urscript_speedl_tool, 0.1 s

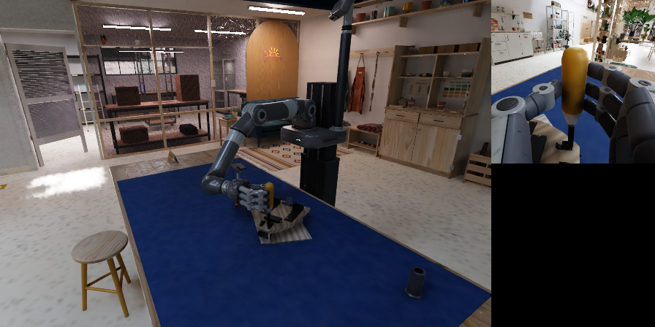R 77 481 972, 86 -1 -50, -50 0 -86, 28, tips 0 -26 174, 30 25 178, 0 26 178, -30 26 178. Base. Camera 690, -1 33 94, 100 2 0

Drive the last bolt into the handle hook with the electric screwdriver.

speedl(in_tool([0.000, 0.000, 0.000, 0.00, 0.00, 0.00]), a=5)
rq_move(233)
set_thumb([0.000, 0.000, 0.000])
set_index([0.000, 0.000, 0.000])
set_middle([0.000, 0.000, 0.000])
set_ring([0.000, 0.000, 0.000])
set_base([0.000, 0.000, 0.00])
